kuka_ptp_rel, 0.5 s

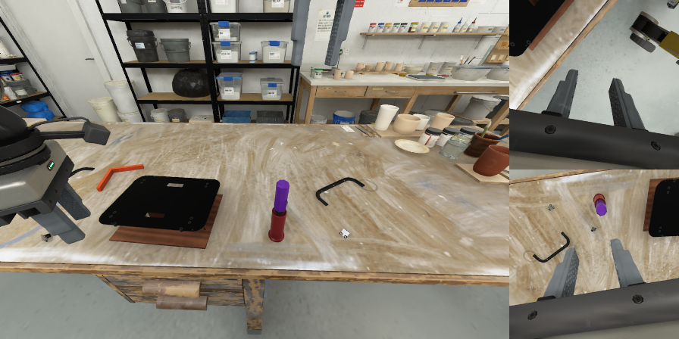R joints 144 29 -108 78 -46 109 -124, 398 -156 454, 0 0 -100, 11 99 0, 40. L joints 98 61 -78 122 -76 105 -9, 351 235 233, 0 1 -100, -95 -30 0, 39. Torso joints 346. Base. Head -11 37. Camera 125 -16 473, 78 -15 -60, -19 -98 0

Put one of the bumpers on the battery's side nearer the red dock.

R: PTP_REL {A1 -3.91, A2 8.19, A3 -8.34, A4 7.59, A5 -6.32, A6 -9.38, A7 6.09}
L: PTP_REL {A1 0.05, A2 0.10, A3 0.06, A4 0.04, A5 0.08, A6 0.04, A7 -0.03}
